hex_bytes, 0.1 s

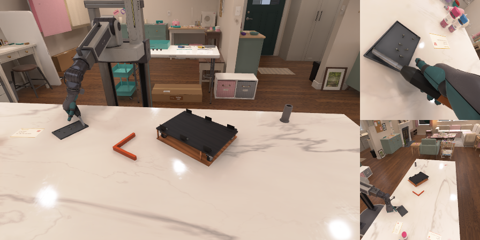R -590 562 992, 22 93 28, -77 35 -54, 0, tips 66 96 79, 21 40 86, 5 32 79, -11 31 74, -28 38 72. Base. Camera 573, 0 52 86, 100 1 0

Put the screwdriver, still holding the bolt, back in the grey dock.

7FA78A8238128468C2FFF800800800800800800800800800800800800800800800800800800
